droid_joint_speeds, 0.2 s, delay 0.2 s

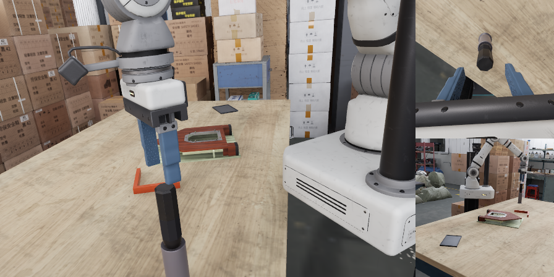R joints -93 24 102 0 54 -2, 32 516 249, -1 0 -100, 100 8 -1, 62. Torso joints 503. Base. Camera -352 619 427, 85 -40 -34, -45 -89 -8

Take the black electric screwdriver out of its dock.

[0.00, 0.15, 0.09, 0.00, -0.24, 0.52, 0.60, 0.000, 0.000, 0.000, 0.00]
